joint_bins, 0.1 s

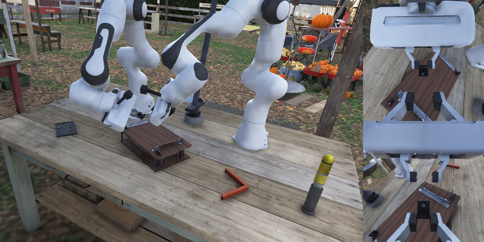R joints 15 21 2 123 70 81 55, 488 -48 203, -44 84 -32, 89 34 -31, 19. L joints 38 2 -5 137 71 38 -87, 476 17 235, -2 -68 -73, -89 -32 32, 28. Camera 1263 511 648, -82 -38 -43, -45 89 8

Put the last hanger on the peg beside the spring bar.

128 128 128 128 128 128 128 0 128 128 128 128 128 128 128 90
